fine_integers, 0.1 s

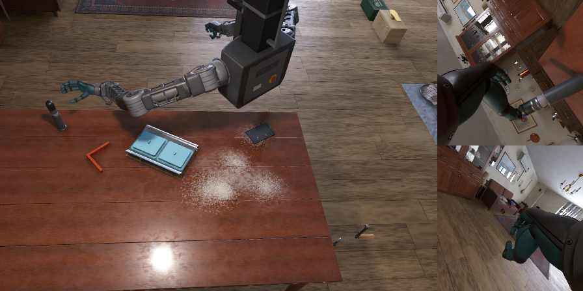R 620 -259 142, 42 0 -91, 91 0 42, 8, tips 18 30 106, 18 64 108, 7 43 74, -10 40 66. L 577 713 172, -3 100 0, -100 -3 -4, 75, tips 15 -2 125, 21 -92 126, 4 -92 126, -13 -93 122. Base. Camera -774 965 1419, 41 -43 -80, -64 -76 8
62045,-25880,14209,19816,19848,4347,825,1804,3017,10623,1804,6353,10776,664,4330,7389,-1012,4001,6568,57710,71333,17168,-12455,11656,12072,7494,1517,-202,12458,2072,-9193,12573,441,-9199,12559,-1262,-9265,12196,0,0,0

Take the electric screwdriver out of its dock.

62057,-25880,14216,19816,19843,4348,824,1797,3036,10621,1804,6352,10771,664,4327,7374,-1014,4030,6508,56038,73751,14410,-12570,11797,12456,7464,1517,-264,12399,2069,-9209,12571,444,-9215,12560,-1259,-9281,12195,-6,2,0
